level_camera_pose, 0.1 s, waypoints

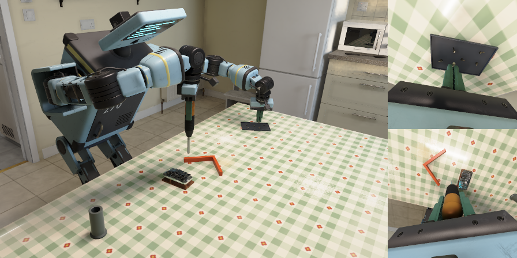R -4 419 1047, -1 100 0, -11 0 -99, 34. L 361 627 1526, 3 97 25, -99 0 10, 2. Base. Camera 1429, 1 41 91, 100 -3 0
R499605512499600500489500401034 L590657631503597525401500510002 B500500500

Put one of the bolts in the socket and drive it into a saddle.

R499604512499600500489500401000 L570653607490599503403489520000
